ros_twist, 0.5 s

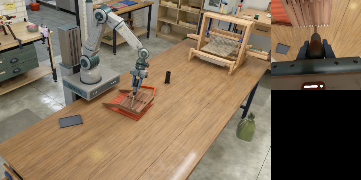R 470 27 994, 5 -36 -93, 99 14 0, 34. Base. Camera 1275 -1059 1863, -50 67 -55, 78 62 4

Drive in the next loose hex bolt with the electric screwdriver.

twist: {linear: {x: 0.010, y: -0.072, z: 0.013}, angular: {x: 0.48, y: 0.07, z: 0.00}}
gripper: {position: 0.024}
cmd_vel: {linear: {x: 0.000, y: 0.000}, angular: {z: 0.000}}
